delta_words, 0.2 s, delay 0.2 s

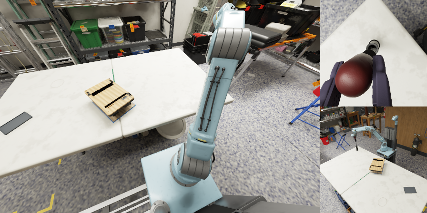R 390 304 618, 44 89 -12, -17 -4 -98, 34. Base. Camera 615, 0 78 62, 100 0 0

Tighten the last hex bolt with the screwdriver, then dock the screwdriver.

R left 14 up 41 near 4 tipaway 2 cw 3 close 9 B500500500
